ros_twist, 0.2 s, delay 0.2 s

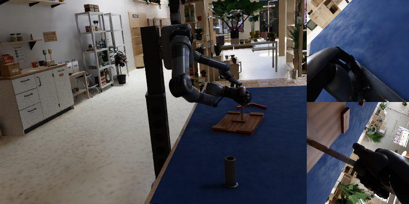R 415 -214 135, 63 -71 -32, 73 68 -4, 0, tips 66 96 79, 24 36 81, 6 30 71, -12 27 66. L 492 522 2, 1 0 -100, -92 40 -1, 0, tips 17 -40 107, 24 -52 109, 6 -44 68, -13 -42 60. Base. Camera 38 -1691 576, -10 96 -25, 99 7 -11

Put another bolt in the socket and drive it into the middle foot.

right_twist: {linear: {x: -0.001, y: 0.013, z: 0.015}, angular: {x: -0.12, y: 0.04, z: 0.01}}
right_gripper: {position: 0.000}
right_thumb: {thumb_x: 0.000, thumb_y: 0.000, thumb_z: 0.000}
right_index: {index_x: 0.000, index_y: 0.000, index_z: 0.000}
right_middle: {middle_x: 0.000, middle_y: 0.000, middle_z: 0.000}
right_ring: {ring_x: 0.000, ring_y: 0.000, ring_z: 0.000}
left_twist: {linear: {x: 0.006, y: 0.002, z: 0.058}, angular: {x: 0.00, y: 0.00, z: 0.00}}
left_gripper: {position: 0.000}
left_thumb: {thumb_x: 0.000, thumb_y: 0.000, thumb_z: 0.000}
left_index: {index_x: 0.000, index_y: 0.000, index_z: 0.000}
left_middle: {middle_x: 0.000, middle_y: 0.000, middle_z: 0.000}
left_ring: {ring_x: 0.000, ring_y: 0.000, ring_z: 0.000}
cmd_vel: {linear: {x: 0.000, y: 0.000}, angular: {z: 0.00}}
